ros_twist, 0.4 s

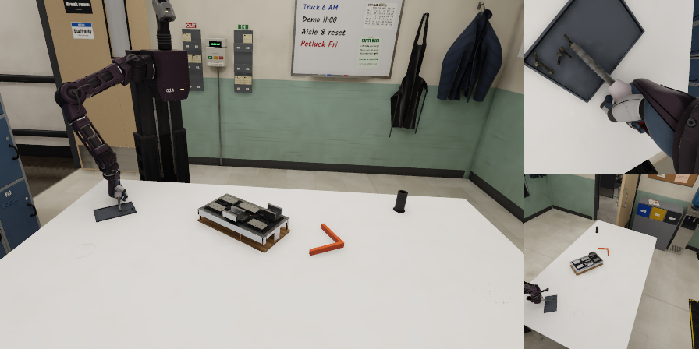R 252 -332 13, 3 73 -68, -28 -65 -71, 0, tips 30 53 86, 16 29 60, 4 27 60, -7 24 57, -18 24 56. Base. Camera 1539 -703 671, -68 61 -41, 66 75 2

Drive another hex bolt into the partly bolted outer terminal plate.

twist: {linear: {x: 0.016, y: 0.019, z: 0.000}, angular: {x: 0.00, y: 0.01, z: -0.19}}
gripper: {position: 0.000}
thumb: {thumb_x: 0.000, thumb_y: 0.000, thumb_z: 0.000}
index: {index_x: 0.000, index_y: 0.000, index_z: 0.000}
middle: {middle_x: 0.000, middle_y: 0.000, middle_z: 0.000}
ring: {ring_x: 0.000, ring_y: 0.000, ring_z: 0.000}
little: {little_x: 0.000, little_y: 0.000, little_z: 0.000}
cmd_vel: {linear: {x: 0.000, y: 0.000}, angular: {z: 0.000}}
